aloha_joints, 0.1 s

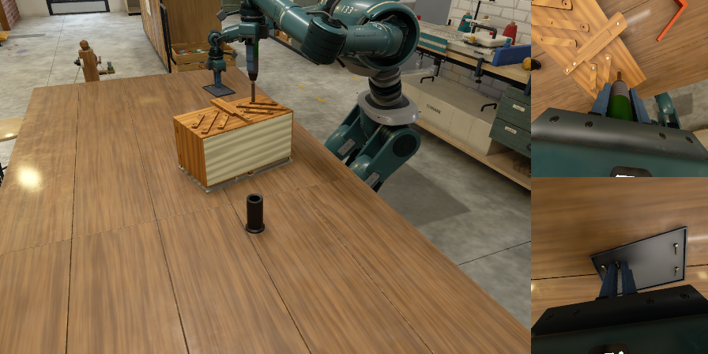R joints 70 52 -83 56 -95 76 161, 534 -463 775, 0 0 -100, -38 92 0, 9. L joints 99 44 -78 107 -78 106 46, 420 174 1048, 1 0 -100, -34 -94 0, 31. Torso joints 351. Base. Camera 506 1301 1373, -9 -84 -53, -99 11 0
[1.734, 0.761, -1.353, 1.867, -1.360, 1.847, 0.801, 0.28, 1.219, 0.915, -1.445, 0.984, -1.662, 1.325, 2.814, 0.08, 0.351, 0.000, 0.000, 0.000]

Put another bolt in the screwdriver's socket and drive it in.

[1.722, 0.763, -1.360, 1.870, -1.367, 1.838, 0.796, 0.01, 1.219, 0.910, -1.445, 0.975, -1.661, 1.324, 2.810, 0.00, 0.350, 0.000, 0.000, 0.000]
